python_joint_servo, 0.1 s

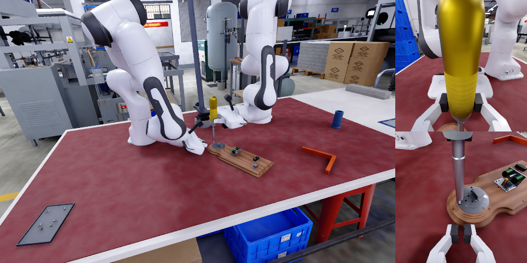R joints -17 30 40 158 117 45 -11, 289 -85 37, 0 88 -47, 100 0 0, 7. L joints 42 15 -2 159 129 87 5, 287 -28 158, 0 -100 1, -100 0 0, 33. Camera 1099 -320 519, -87 22 -44, 28 96 -6
right.servo_j([-0.295, 0.531, 0.705, 2.749, 2.034, 0.786, -0.197])
right.gripper.move(0.007)
left.servo_j([0.728, 0.267, -0.041, 2.772, 2.260, 1.525, 0.086])
left.gripper.move(0.033)

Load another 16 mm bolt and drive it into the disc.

right.gripper.move(0.009)
left.servo_j([0.726, 0.271, -0.043, 2.772, 2.257, 1.528, 0.084])
left.gripper.move(0.000)
